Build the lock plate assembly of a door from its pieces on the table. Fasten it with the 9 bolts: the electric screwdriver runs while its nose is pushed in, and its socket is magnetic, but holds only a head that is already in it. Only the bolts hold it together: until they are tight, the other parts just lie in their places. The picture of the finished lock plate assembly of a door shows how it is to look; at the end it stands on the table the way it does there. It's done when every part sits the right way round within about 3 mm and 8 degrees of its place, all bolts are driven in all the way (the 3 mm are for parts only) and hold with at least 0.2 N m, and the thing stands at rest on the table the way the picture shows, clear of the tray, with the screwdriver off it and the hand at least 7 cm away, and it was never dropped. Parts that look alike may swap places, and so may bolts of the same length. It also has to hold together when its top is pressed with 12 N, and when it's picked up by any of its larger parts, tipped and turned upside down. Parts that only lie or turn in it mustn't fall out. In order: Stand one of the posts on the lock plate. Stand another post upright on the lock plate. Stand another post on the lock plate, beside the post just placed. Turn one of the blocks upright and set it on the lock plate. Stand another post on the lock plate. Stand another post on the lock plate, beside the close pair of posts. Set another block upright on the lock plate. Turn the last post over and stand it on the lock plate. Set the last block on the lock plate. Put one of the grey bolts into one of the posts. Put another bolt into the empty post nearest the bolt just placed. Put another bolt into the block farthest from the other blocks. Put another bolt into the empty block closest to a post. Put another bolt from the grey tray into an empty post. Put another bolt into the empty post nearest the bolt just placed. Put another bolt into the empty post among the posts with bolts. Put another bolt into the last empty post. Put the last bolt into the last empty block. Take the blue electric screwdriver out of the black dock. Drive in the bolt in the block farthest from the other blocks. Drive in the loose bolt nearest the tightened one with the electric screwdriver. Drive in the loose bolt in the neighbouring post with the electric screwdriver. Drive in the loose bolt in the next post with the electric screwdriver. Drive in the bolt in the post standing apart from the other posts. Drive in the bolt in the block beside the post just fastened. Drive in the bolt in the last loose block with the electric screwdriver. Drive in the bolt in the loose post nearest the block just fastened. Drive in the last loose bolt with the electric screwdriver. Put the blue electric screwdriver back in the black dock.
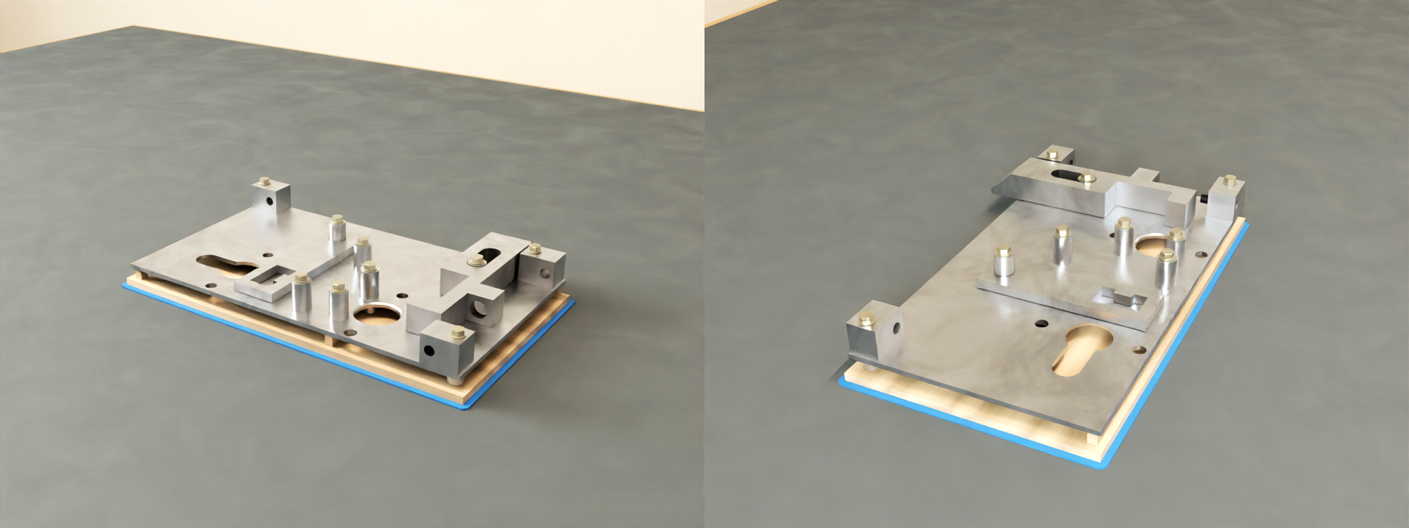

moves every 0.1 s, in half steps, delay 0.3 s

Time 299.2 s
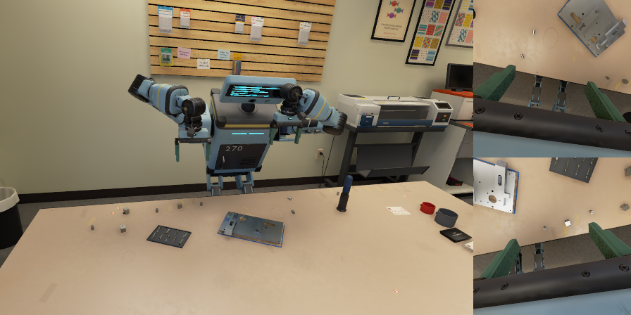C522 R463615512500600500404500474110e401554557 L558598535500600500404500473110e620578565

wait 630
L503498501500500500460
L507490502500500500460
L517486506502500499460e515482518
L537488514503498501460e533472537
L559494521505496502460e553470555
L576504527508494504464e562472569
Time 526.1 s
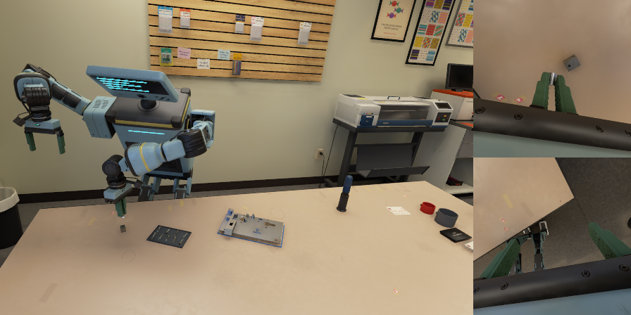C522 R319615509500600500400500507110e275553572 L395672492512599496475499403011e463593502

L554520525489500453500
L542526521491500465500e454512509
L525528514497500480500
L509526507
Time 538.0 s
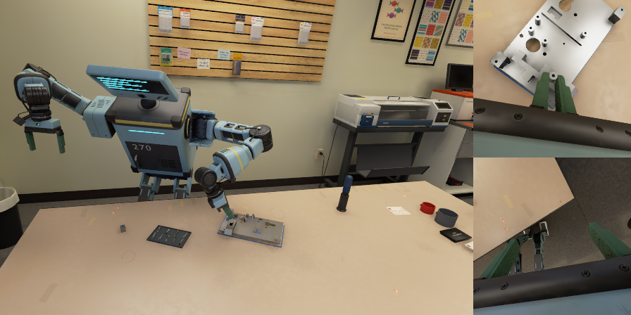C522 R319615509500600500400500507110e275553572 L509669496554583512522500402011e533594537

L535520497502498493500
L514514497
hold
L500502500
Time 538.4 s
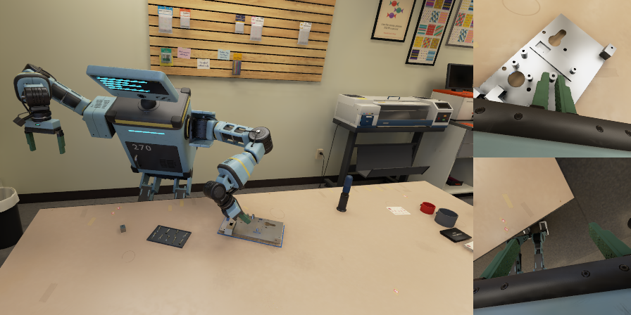C522 R319615509500600500400500507110e275553572 L525673495567572519528500404011e532597536

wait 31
L500502500501500497500
L499506503503500497500
L499510503
L500512500
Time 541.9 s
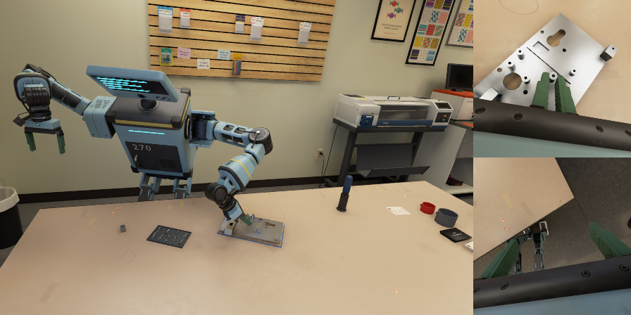C522 R319615509500600500400500507110e275553572 L526675495567572519528500404011e532597536

L502512499
L502508499
L500506500
hold
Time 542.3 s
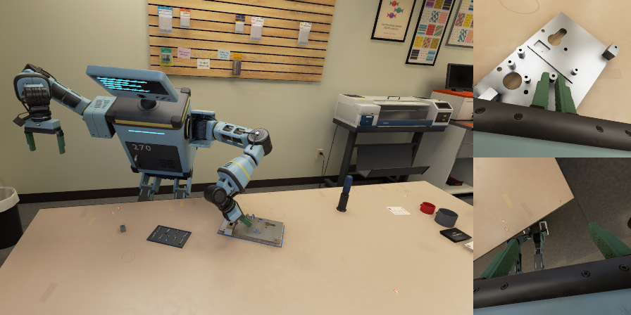C522 R319615509500600500400500507110e275553572 L526676496568570520528500404011e532598535

L499504498
L499504498
hold
L500500500
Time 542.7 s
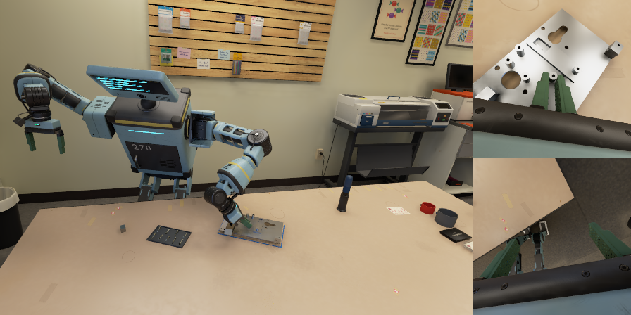C522 R319615509500600500400500507110e275553572 L526678495568570520528500404011e531599535

hold
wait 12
L500500500500500500514
L500500500500500500506
hold
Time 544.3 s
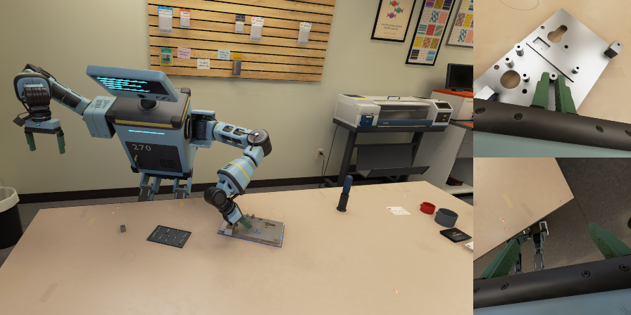C522 R319615509500600500400500507110e275553572 L526678495568570520528500404011e531599534

hold
L500498500
L500488500
L493476498
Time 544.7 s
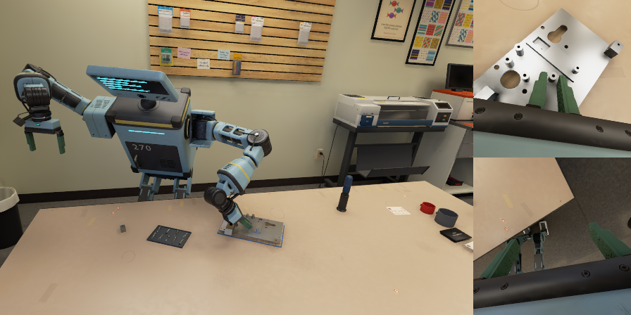C522 R319615509500600500400500507110e275553572 L526678495568570520528500404017e531599534

L478466498501504502500
L456462497500510504519
L430466496497518510500
L409474496497526516500
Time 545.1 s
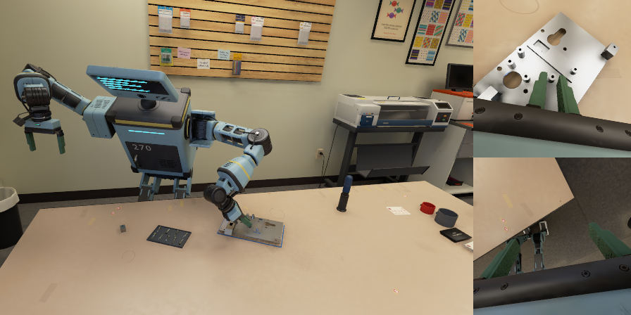C522 R319615509500600500400500507110e275553572 L525675495568571520527500404017e532598535

L396484496498532518500e481482477
L391488494499534520500
L390488490500534522500
L391492488501534521500
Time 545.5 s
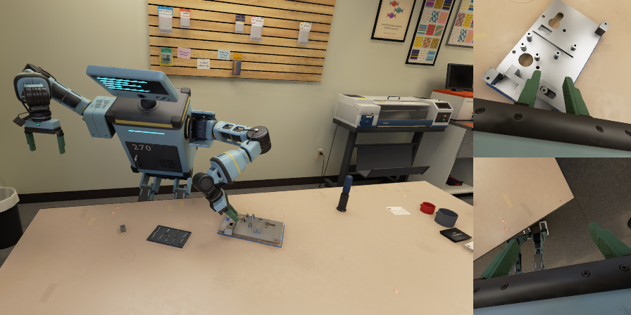C522 R319615509500600500400500507110e275553572 L509668494564577508512501401036e530595534

L394498484501534521500e461490464
L394504484504534522500
L390504486506534521500
L388502487506536521500
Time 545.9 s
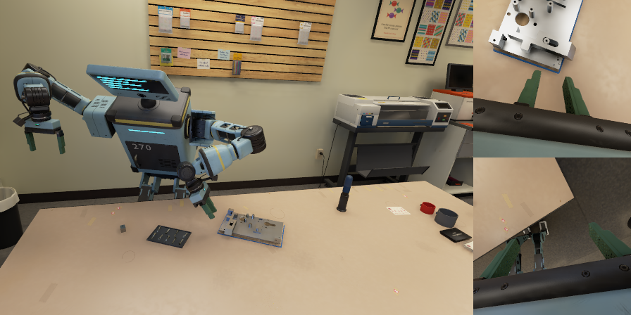C522 R319615509500600500400500507110e275553572 L485666492552585493486500401036e524592527

L393502487508536521500e453496466
Re501506502 L395506488510536520500
L393506487510534520500e447504467
L390506486511534519500
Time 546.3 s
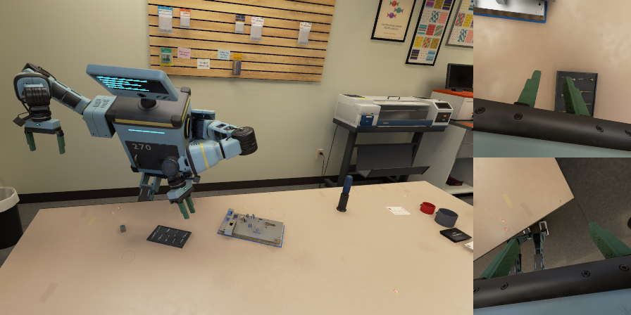C522 R319615509500600500400500507110e275553572 L461666489535592485460500408036e514592518

L391504483511534517500
L395512488513534517500
L395514488515532516500
L396518486514532514500e426520474
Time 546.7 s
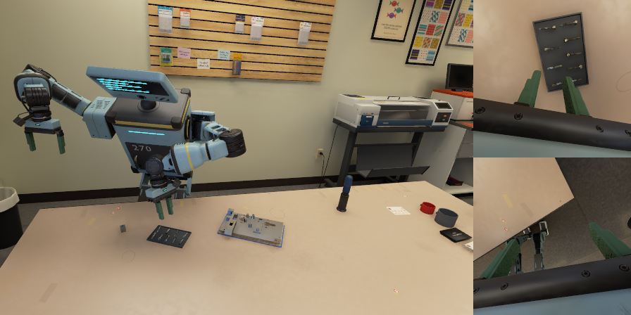C522 R319614509500600500400500507110e275554572 L438667486518597486438500422036e502592511

L397520483513530512500
L404520485512526510500
L419522490509520507500
L438524494506512504500
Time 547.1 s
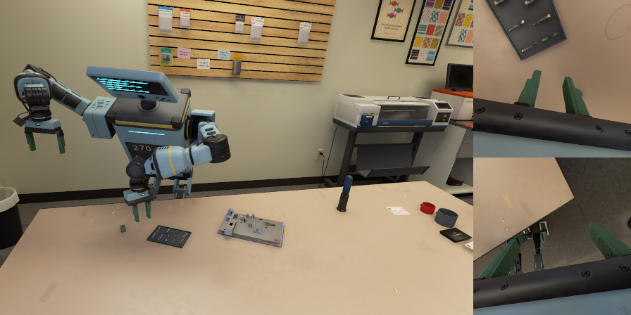C522 R319615509500600500400500507110e275554572 L415671484506600493421500439036e487597505

L461520498501506504500
L481516501
L494510502
hold
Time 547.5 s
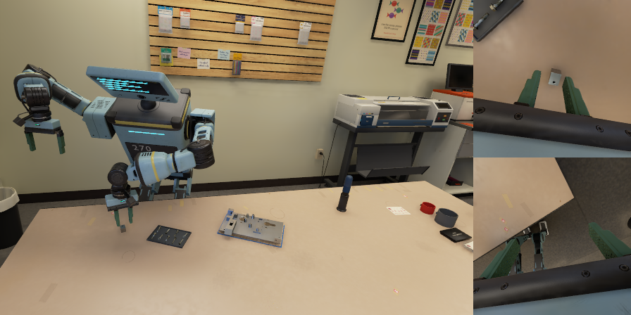C522 R319615509500600500400500507110e275554572 L399676482501600500414501450036e472603502

hold
hold
hold
hold
hold
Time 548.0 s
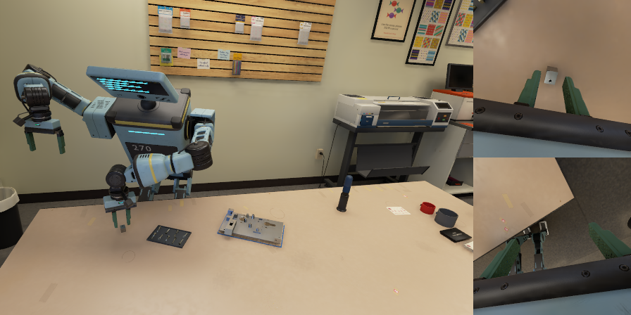C522 R319615509500600500400500507110e275554572 L397677482500600499413500450036e470604502

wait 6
L500500500502500499494
L501502502502500495500
L500506504504500492500
L500512504502500493500
L501516502
L501516502
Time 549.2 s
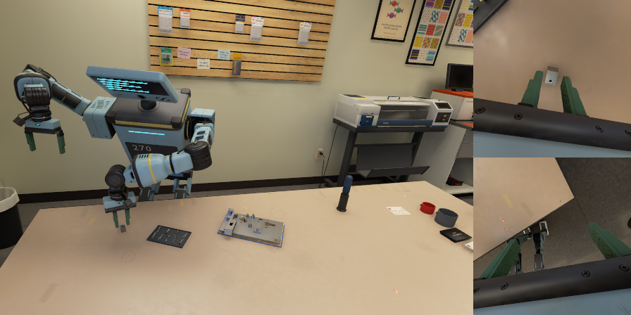C522 R319615509500600500400500507110e275554572 L397678482502600500413502450030e469604502

L500512500
L498508501
L498506501
hold
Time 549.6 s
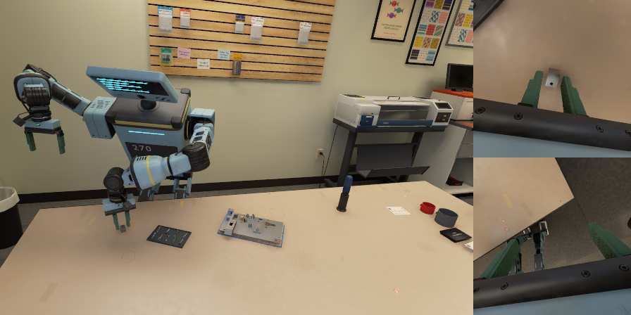C522 R319615509500600500400500507110e275554572 L398681483504600501414504450030e467606501

L500502500
L500502500500500500480
hold
hold
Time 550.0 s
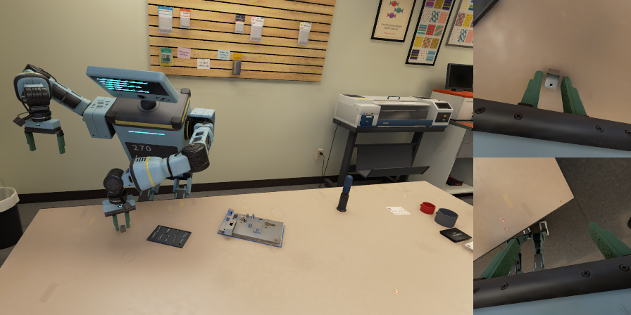C522 R319615509500600500400500507110e275554572 L397682483504600501414504450030e467607502

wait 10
L501492502
L501480502
L510466503500492500500
L524456502500482500500
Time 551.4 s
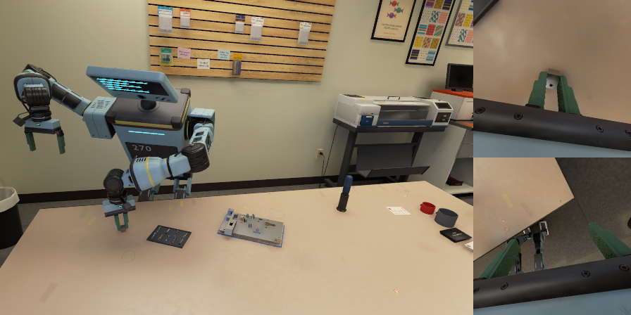C522 R319615509500600500400500507110e275554572 L397682483504600501414504450018e467607502

L537458501501468502500
L546468502501454502500e547474506
L549478505500444500500
L548482503500442500500
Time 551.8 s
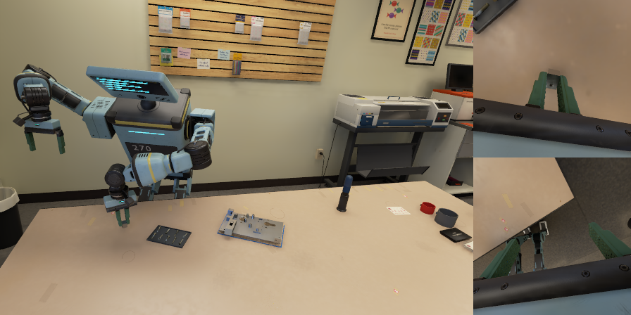C522 R319615509500600500400500507110e275554572 L400675483504600501417504445018e470603502

L550488503500442500500
L549488501500442500500
L548490501500442500500
L546488502500442500500
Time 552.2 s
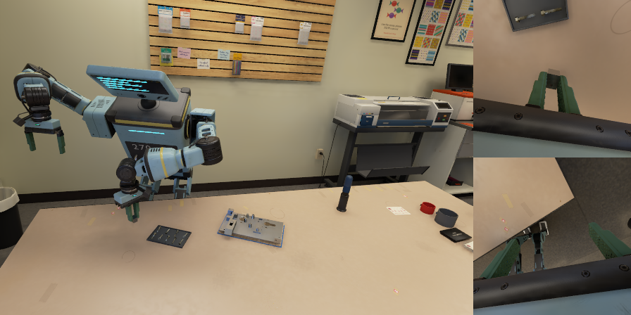C522 R319615509500600500400500507110e275553572 L410670484502600502444503417018e481599503

L548490503500442500500
L551492504500442500500e546488519
Re500502500 L549494505499442498500
L547494506499442498500e544490520
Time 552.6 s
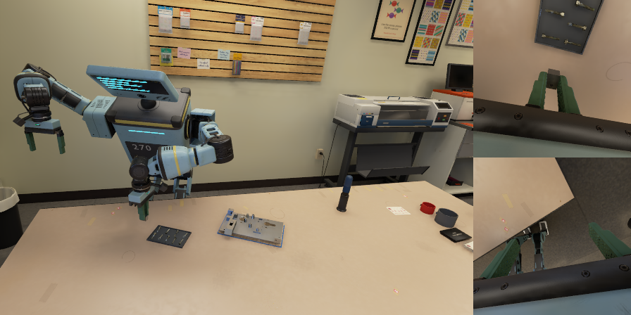C522 R319615509500600500400500507110e275553572 L420667484501600502484503401018e492597506

L549496505500442500500
L548490501500442500500
L547494499500442500500
L548496497500442500500
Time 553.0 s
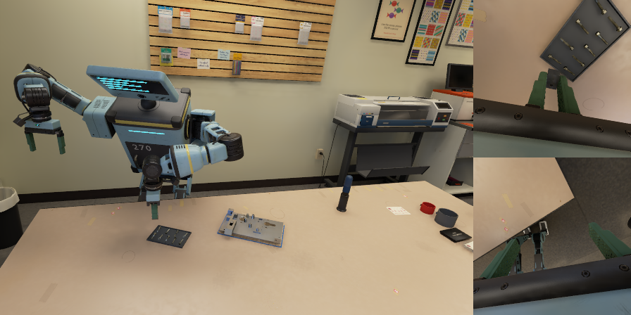C522 R319615509500600500400500507110e275554572 L431667485500600502528502404018e502596510

L546496498500442500500e537492525
Re499494498 L546494502499442498500
L547496506499442498500e536498527
Re500492500 L549500505499442498500
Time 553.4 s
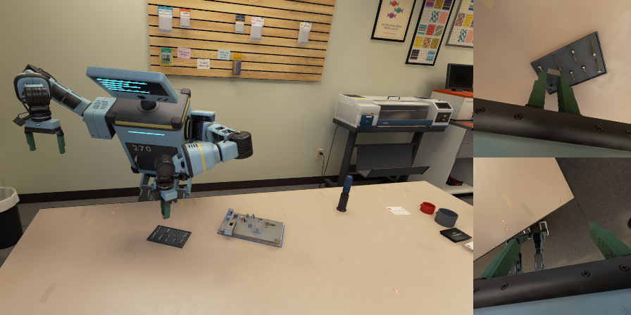C522 R319615509500600500400500507110e275554572 L441665485498600502566502425018e511595516

L550506507502442499500
L547494499500442500500
L548502503501442497500
L550500503499442498500
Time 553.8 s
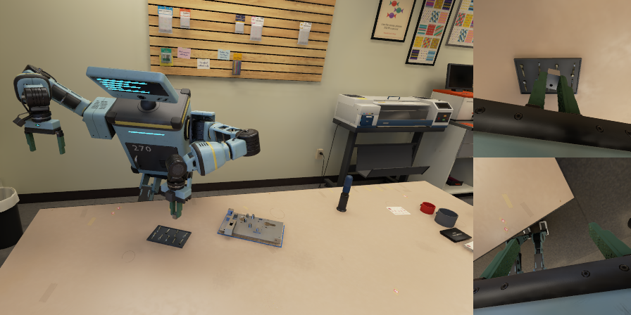C522 R319615509500600500400500507110e275554572 L452665486499600501592501460018e519594522

L551500504499442498500
L549500505500440500500
L546500504500442500500
L548502503499442498500
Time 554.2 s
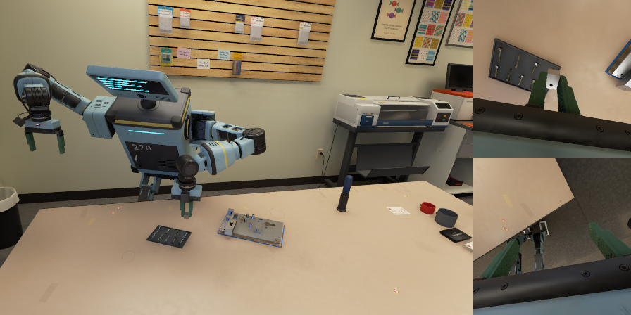C522 R319615509500600500400500507110e275553572 L462664486499600500600501503018e526595528

L548502503499442498500
L548502503500442500500e523500532
L550504503502442499500
L552504502502442499500
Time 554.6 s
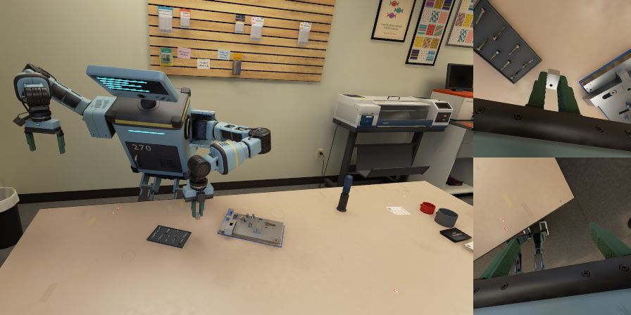C522 R319615509500600500400500507110e275553572 L473665487499600499589501546018e532596536

L553508504500442500500
L555508503499444498500
L553510504499452498500
L551514504500460500500
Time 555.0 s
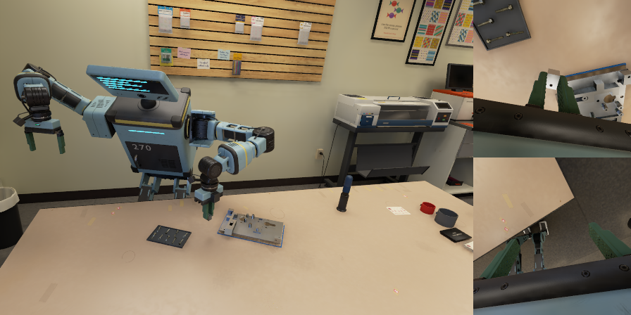C522 R319615509500600500400500507110e275553572 L484665488500600500561501579018e537597543

L538518505500474500500
L522520502
L509514501
hold
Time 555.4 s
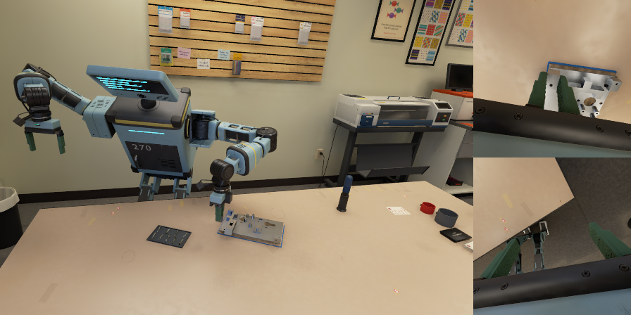C522 R319615509500600500400500507110e275553572 L495668489500600499528501596018e541599550

L500500500500500500500
L500500500
hold
hold
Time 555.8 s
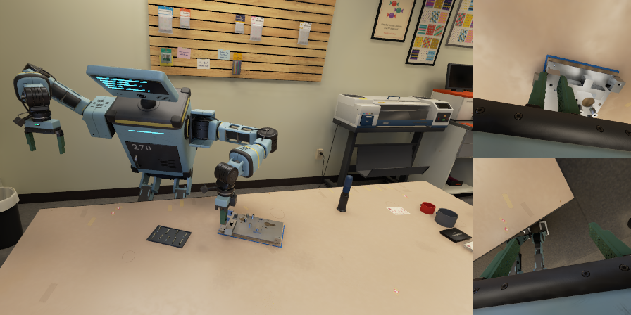C522 R319615509500600500400500507110e275553572 L498671489500600499524501597018e541600552

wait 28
L499502498503502503500
L499506498506504504500
L499510498
L500510500
L500510500
L500508500
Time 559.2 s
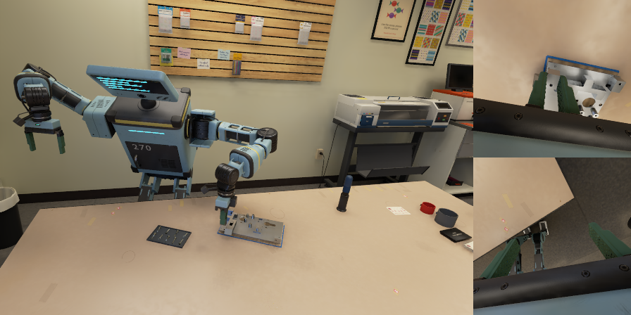C522 R319615509500600500400500507110e275553572 L498671489499600501525499597018e541600551

L500508500
L503508501
L503510501
L502510499
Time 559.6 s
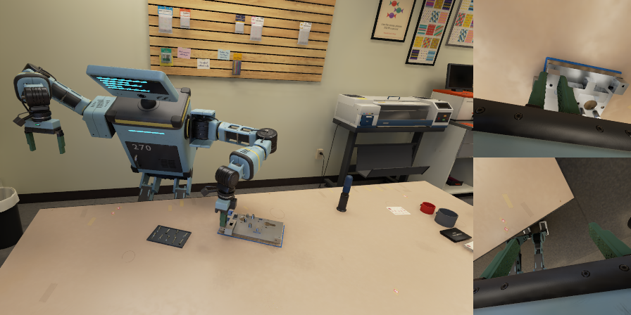C522 R319615509500600500400500507110e275553572 L498674489499600502526499597018e541601550

L499508498
hold
L500502500
hold
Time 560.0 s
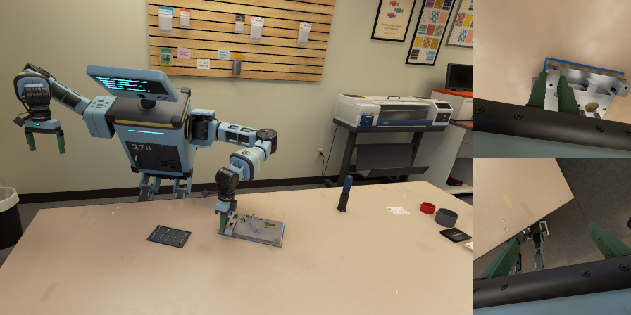C522 R319615509500600500400500507110e275553572 L499676489499600502526499597018e541601550

hold
L500500500
hold
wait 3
L498502501
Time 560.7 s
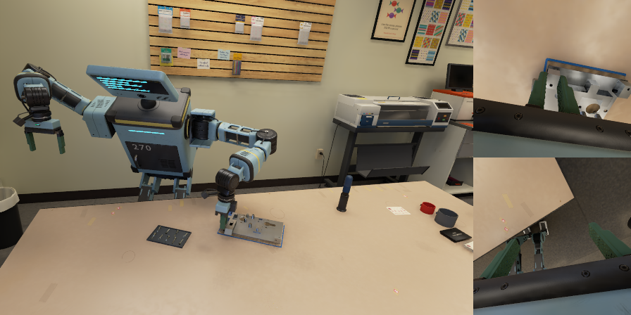C522 R319615509500600500400500507110e275553572 L499676489499600502526499597018e540602550

hold
L498504501
hold
L500504500
L500504500e499494496
L500504500
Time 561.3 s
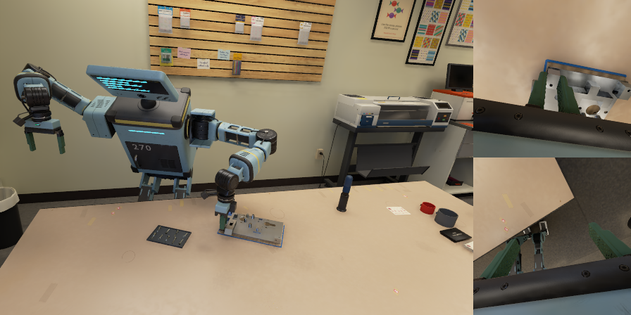C522 R319615509500600500400500507110e275553572 L498677489499600502526499597018e540602550

hold
hold
hold
hold
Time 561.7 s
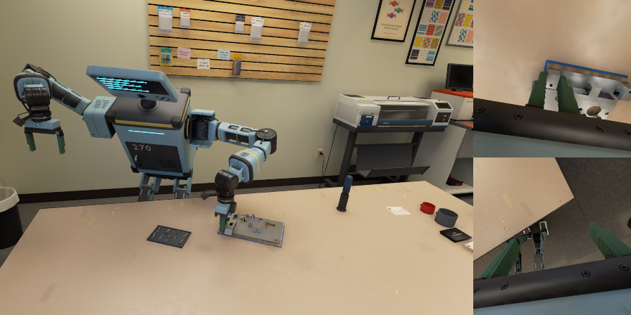C522 R319615509500600500400500507110e275553572 L498678489499600502526499597018e540601549

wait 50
L500502500500500500514
L500502500500500500505
hold
L500500500
hold
hold
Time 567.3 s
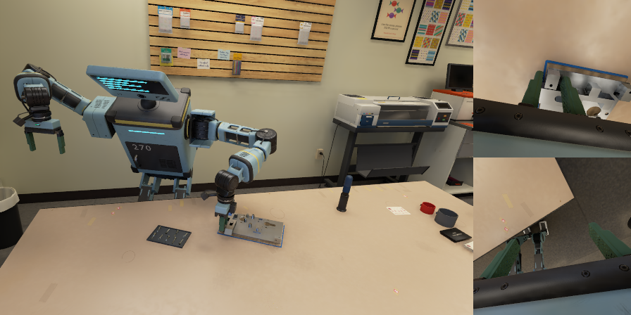C522 R319615509500600500400500507110e275553572 L498678489499600502526499597031e540601549

L500494500
L500484500
L497474499500504500500
L493468498499516498500
L484470497499530496505
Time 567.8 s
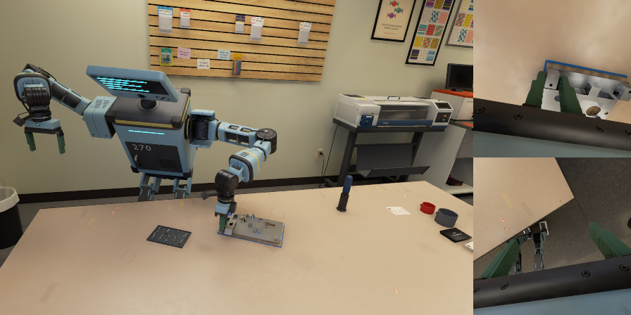C522 R319615509500600500400500507110e275553572 L498677489499600502526499597023e540601549

L477478496498544494500
L475486497497554493497
L474492499495558491500
L474494499493560492500e493490488
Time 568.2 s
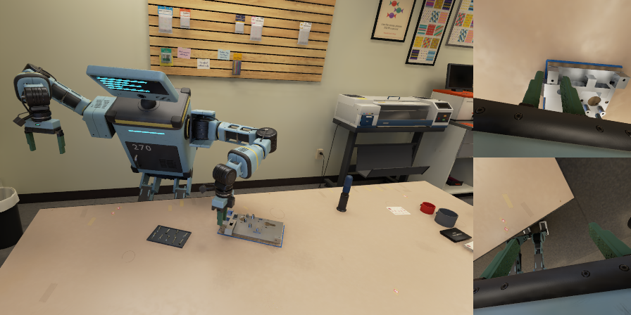C522 R319615509500600500400500507110e275553572 L496671488501600501541499591028e540600549

L475494497493558494500
L475494497492558496500
L476498498492560496500
L477498496492558496500
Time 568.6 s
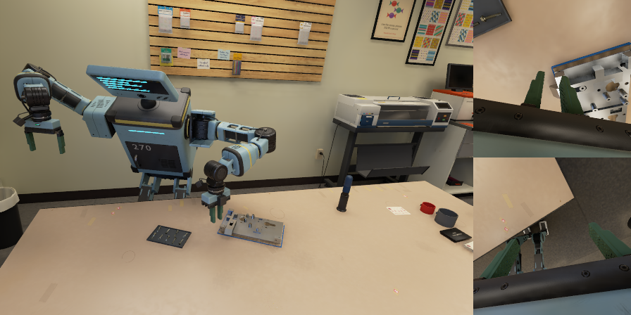C522 R319614509500600500400500507110e275553572 L490669488506600495575499566025e539598546

L476498494490558497500
L475500497491558499500
L478500498491558499500e502496506
Re500504500 L478500498492560501500
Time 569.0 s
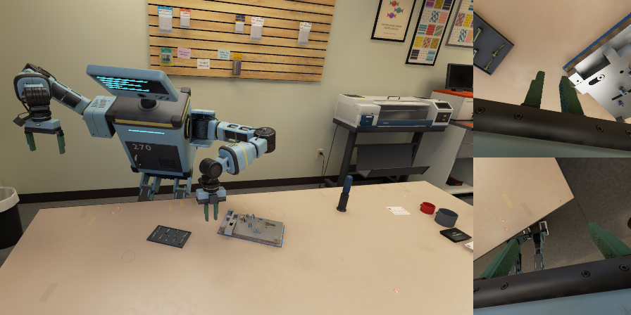C522 R319615509500600500400500507110e275553572 L485668487505599487596498527025e538598545

L478500498490560502500e507500512
Re500508500 L481502501491558504500
L480494497491558504500e506496511
L480502499493558505500
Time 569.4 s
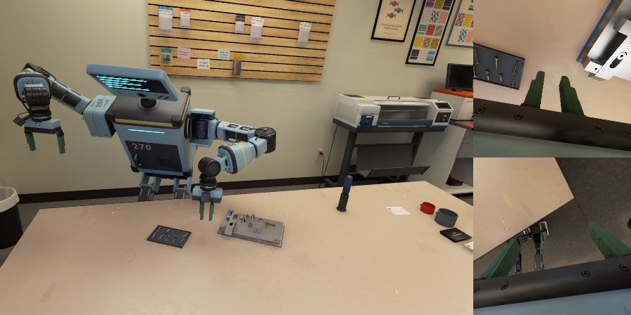C522 R319615509500600500400500507110e275552572 L480669487498598480599498483025e539599546

L477496496492560507500
L478502500494560507500
L478500498494558507500
L478500498494558507500
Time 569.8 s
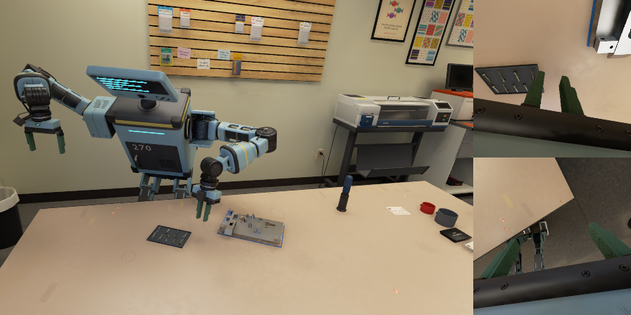C522 R319614509500600500400500507110e275553572 L475668486486596477582498443025e540599548

L478502498495560508500e495498491
Re500500500 L478502498497560510500
L477504496497560510500e490498478
L478506498499560509500
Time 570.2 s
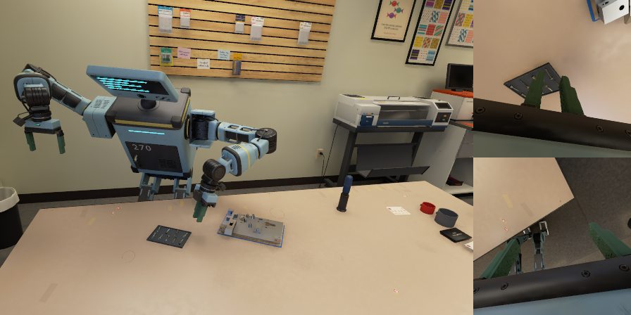C522 R319615509500600500400500507110e275553572 L470668486472594482550498413025e540600549

L477498496497560510500
L477504500499560509500
L476502498501558508500
L475504497504558509500
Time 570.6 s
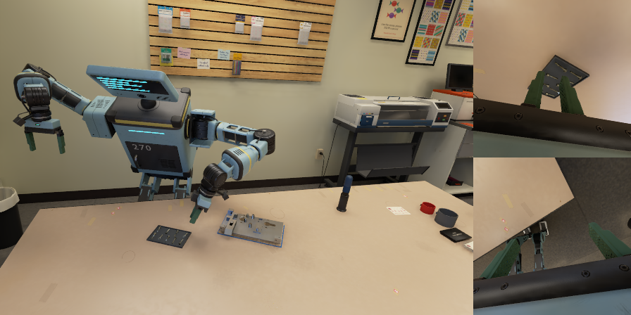C522 R319614509500600500400500507110e275553572 L466669485461592496507499400025e538600544

L475504497504560509500
L475502497504560509500e456504446
L475502497505560507500
L475502497505558507500
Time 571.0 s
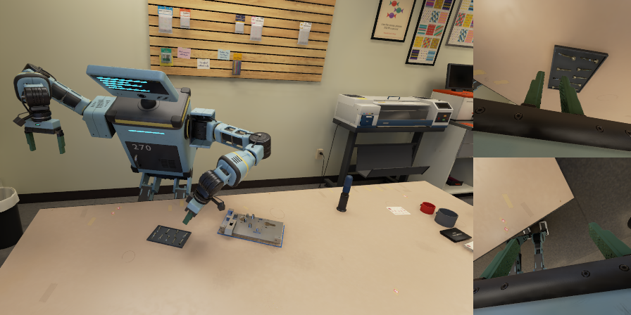C522 R319615509500600500400500507110e275553572 L460670485457589516464500407025e532602536

L475504497507558506500
L475506497507560506500
L475506497508560504500
L477506496508558504500e426506451
